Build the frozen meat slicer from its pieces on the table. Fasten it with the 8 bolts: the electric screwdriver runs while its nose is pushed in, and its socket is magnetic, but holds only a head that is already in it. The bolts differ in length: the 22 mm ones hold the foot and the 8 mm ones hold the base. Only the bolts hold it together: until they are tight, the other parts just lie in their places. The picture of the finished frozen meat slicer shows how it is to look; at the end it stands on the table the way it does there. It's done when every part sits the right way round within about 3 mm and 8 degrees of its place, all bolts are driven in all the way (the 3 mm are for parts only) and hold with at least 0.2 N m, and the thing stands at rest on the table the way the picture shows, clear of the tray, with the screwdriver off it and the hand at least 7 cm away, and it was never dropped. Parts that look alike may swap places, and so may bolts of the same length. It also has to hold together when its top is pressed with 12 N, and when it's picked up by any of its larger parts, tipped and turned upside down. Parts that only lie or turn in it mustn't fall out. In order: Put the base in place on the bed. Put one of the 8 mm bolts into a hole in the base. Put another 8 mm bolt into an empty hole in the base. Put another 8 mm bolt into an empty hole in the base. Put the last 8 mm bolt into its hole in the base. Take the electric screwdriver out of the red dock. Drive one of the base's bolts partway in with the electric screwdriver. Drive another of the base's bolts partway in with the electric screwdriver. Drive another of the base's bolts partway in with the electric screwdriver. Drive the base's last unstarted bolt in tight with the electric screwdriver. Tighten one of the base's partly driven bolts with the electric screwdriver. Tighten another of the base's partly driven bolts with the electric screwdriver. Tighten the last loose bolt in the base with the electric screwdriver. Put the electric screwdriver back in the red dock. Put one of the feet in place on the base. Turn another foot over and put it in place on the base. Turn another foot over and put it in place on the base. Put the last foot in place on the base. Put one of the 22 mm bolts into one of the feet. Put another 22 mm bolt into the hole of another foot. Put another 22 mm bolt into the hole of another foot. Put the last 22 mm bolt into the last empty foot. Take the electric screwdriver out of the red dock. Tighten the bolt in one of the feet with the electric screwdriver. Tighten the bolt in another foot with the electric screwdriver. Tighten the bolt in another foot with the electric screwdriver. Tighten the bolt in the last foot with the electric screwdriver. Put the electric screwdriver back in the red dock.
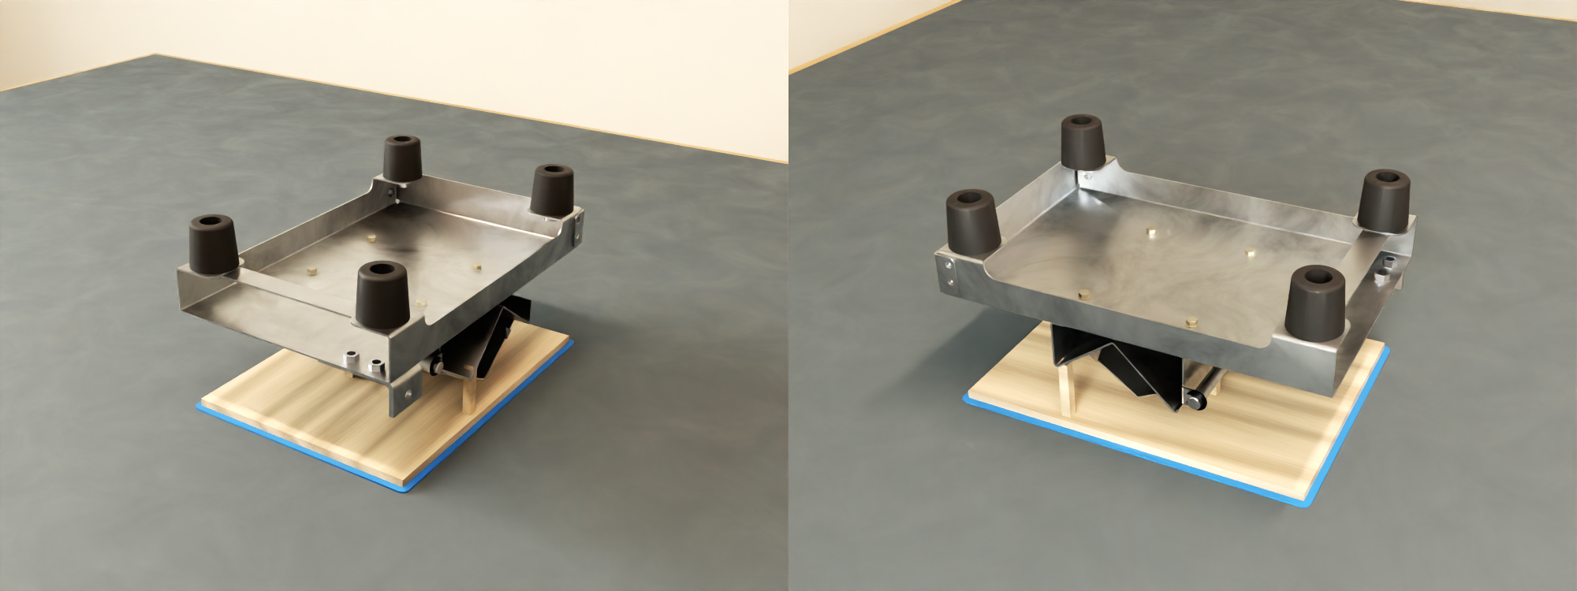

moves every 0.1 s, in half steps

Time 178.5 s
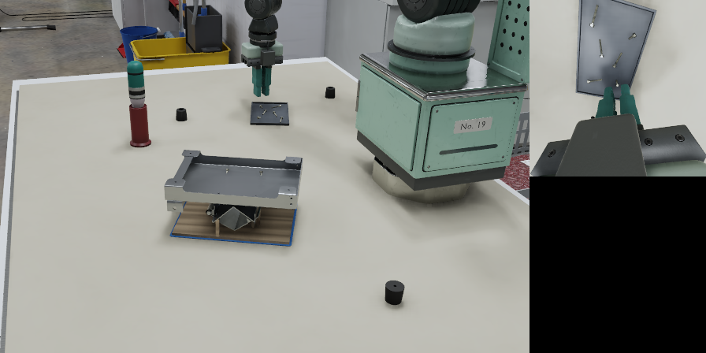C526 R501636644499600500408499462012e540508621

hold
hold
hold
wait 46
R500506497
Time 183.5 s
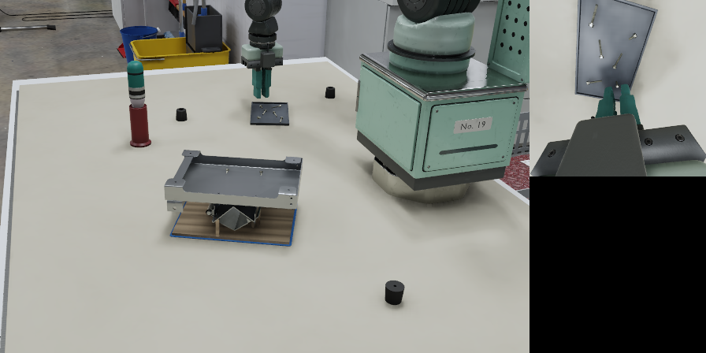C526 R501636644499600500408499462012e539508622

R504514495
R506522491
R506524491500498500500
R504522492
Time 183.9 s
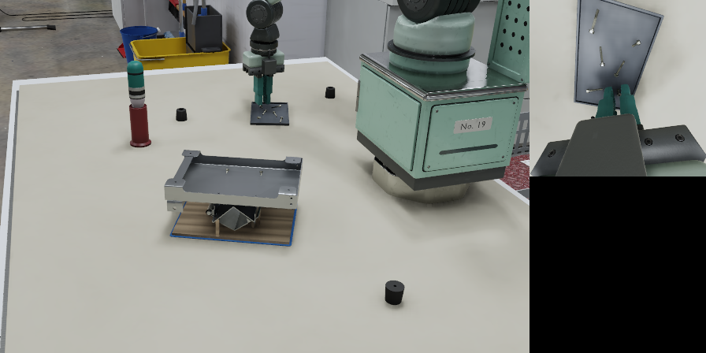C526 R502641642499600500408499461012e538511622

R502516496
R500510497
R500506500
hold
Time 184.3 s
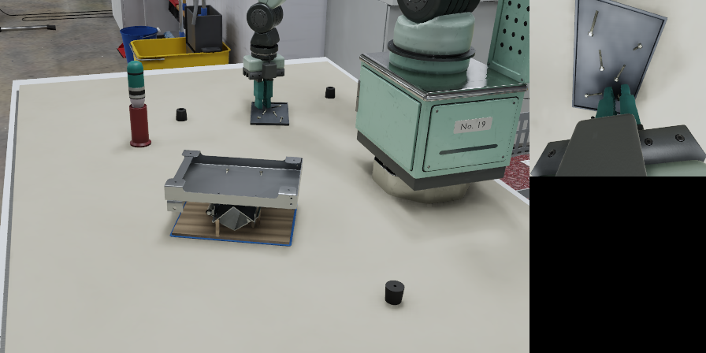C526 R502643642499600500408499461012e537512622

R500500500
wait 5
R500502500
R500504500
R500504500
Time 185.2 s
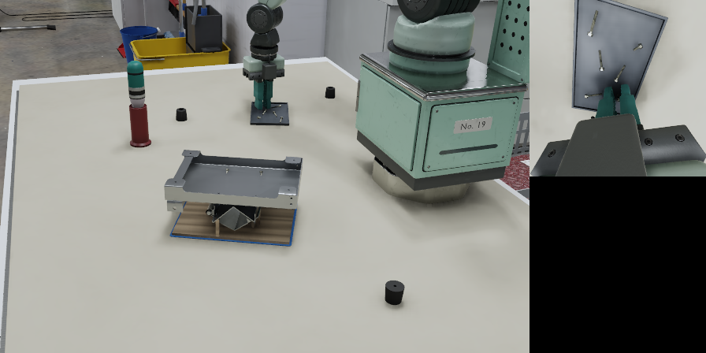C526 R502643642499600500408499461012e537513622

R500504500
hold
R500502500
R500502500
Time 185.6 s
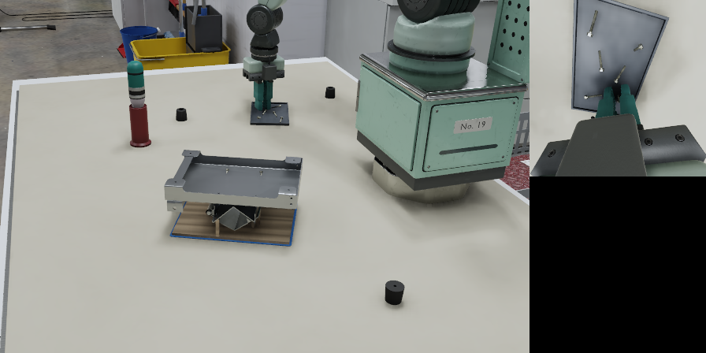C526 R502644642499600500408499461012e536513623

R500504500
hold
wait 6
R500500500500500500488
hold
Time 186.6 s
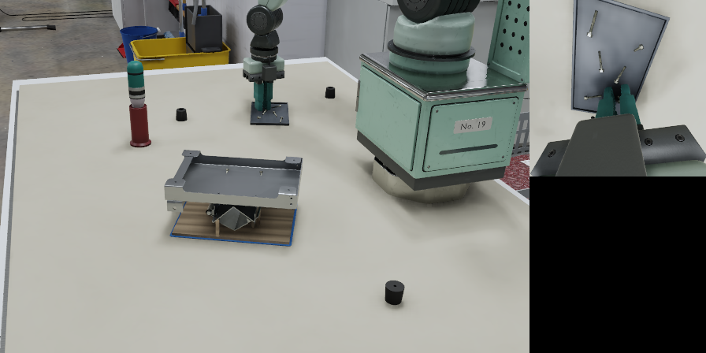C526 R502644642499600500408499461008e536513623

hold
hold
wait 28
R500490500500504500500
R500482500500508500500
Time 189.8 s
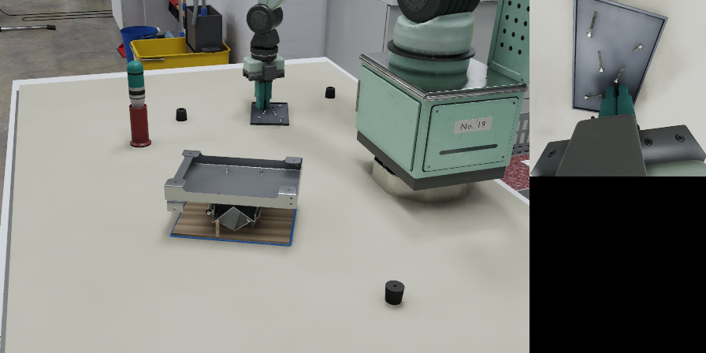C526 R502643642499600500407499463006e536513622

R500484503500516500500
R500492503500522500500
R500496503500528500500
R500498503500532500500
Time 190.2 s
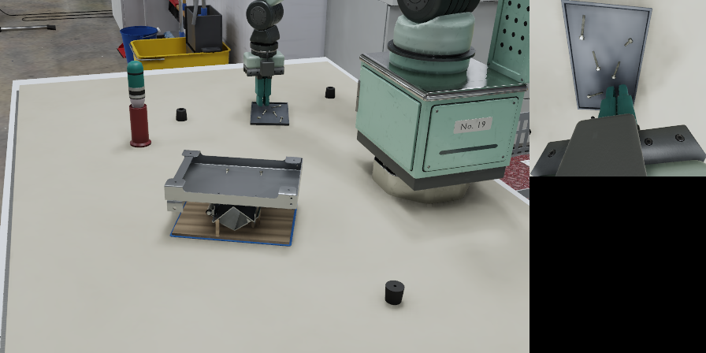C526 R502641643499600500402499479006e536511621

R500500503500534500500
R501500504500532500500
R498500504500534500500
R498500504500534500500
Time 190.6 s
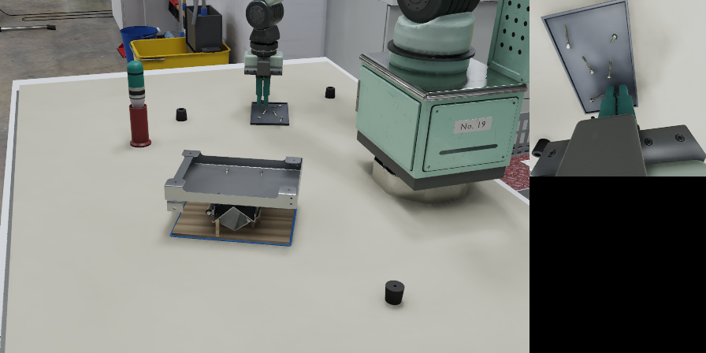C526 R502641643499600500400499504006e535511620

R501502504502530499500
R501502504502526499500
R500502503500522500500
R500504503500518500500
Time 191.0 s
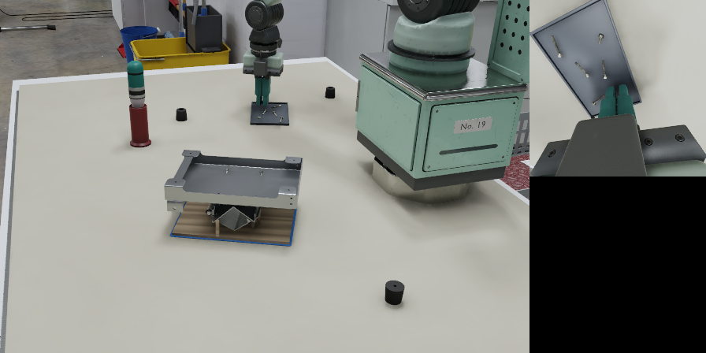C526 R502642644500600500403499522006e533511619

R498510501500512500500
R498514501500508500500
R500510500
hold
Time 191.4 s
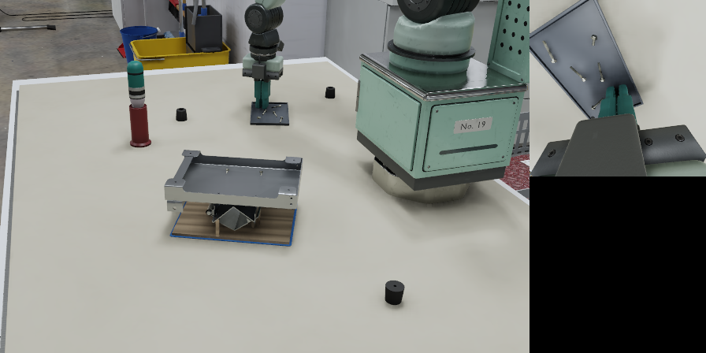C526 R502644644500600501404499527006e532513619

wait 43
R500502500
hold
hold
hold
hold
hold
hold
hold
hold
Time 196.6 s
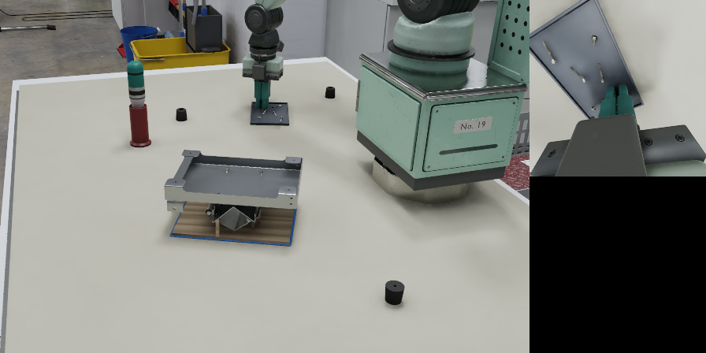C526 R502644644500600501404499527006e532513619

R500502500500500500515e510502507
R500502500500500500503
R500500500500500500506
hold
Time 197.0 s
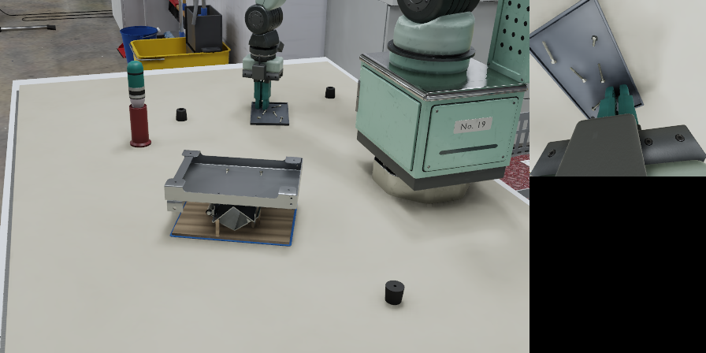C526 R502644644500600500404500527011e533513620

hold
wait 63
R501496502498500501500
R501486502494500502500
R501478502488500504500
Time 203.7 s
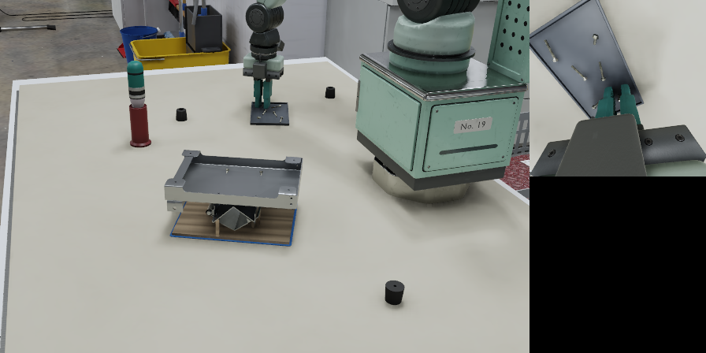C526 R502643644499600499404499527012e535513621

R501480502479500506500
R501484504470500507500
R501486504466500508500
R502486506463500510500
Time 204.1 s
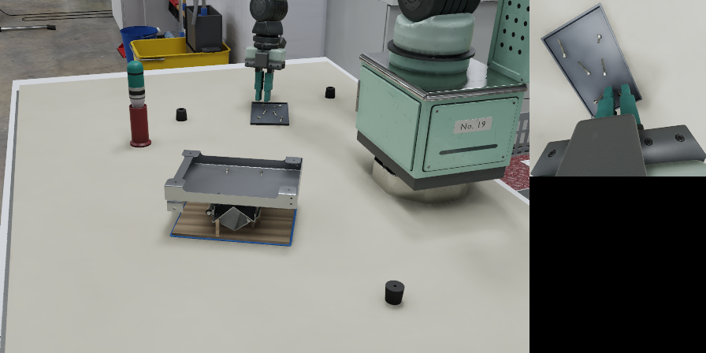C526 R502639645494598480404500527012e547517630

R501486504461498512500
R502486506461498512500
R501486504463500510500
R502488503463500510500
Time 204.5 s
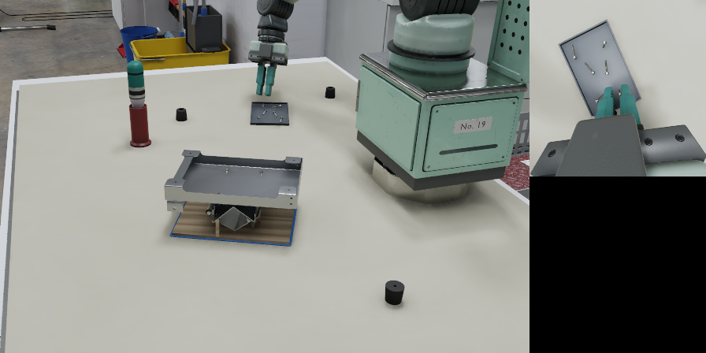C526 R503636646487588454404500526012e558528637

R501488504463500510500
R501488504463500510500
R501490504464500509500
R500492503469500508500
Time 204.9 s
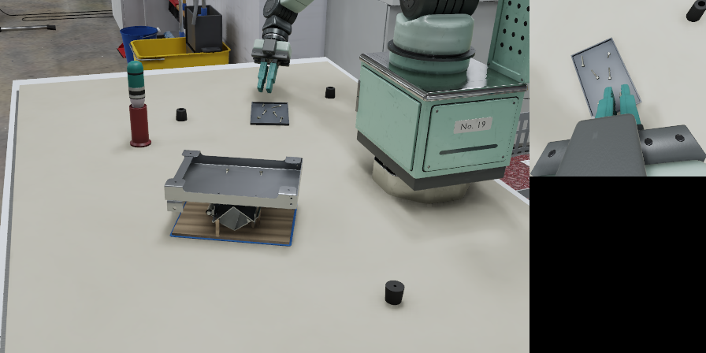C526 R503633647481571432404500526012e561543640

R501494502473500508500
R501498502479500506500
R501506502485500504500
R500510500491498502500
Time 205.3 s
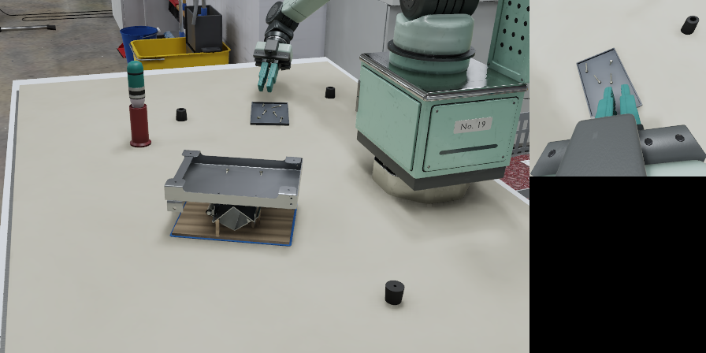C526 R503633648478559422404499526012e560553640

hold
hold
hold
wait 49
R498508497
